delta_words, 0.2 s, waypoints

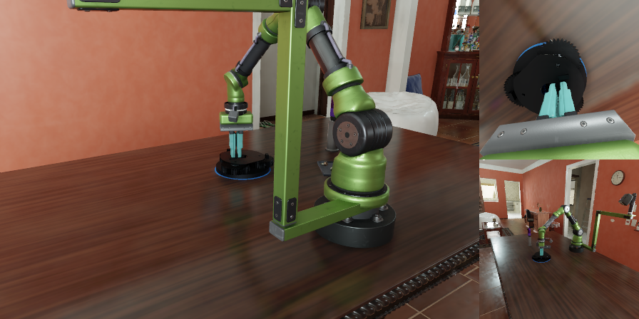R -12 360 1102, -1 100 0, -99 -1 -12, 8. Camera 1175, 0 33 94, 100 0 0

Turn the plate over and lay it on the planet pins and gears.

R down 2 tipaway 0 close 8
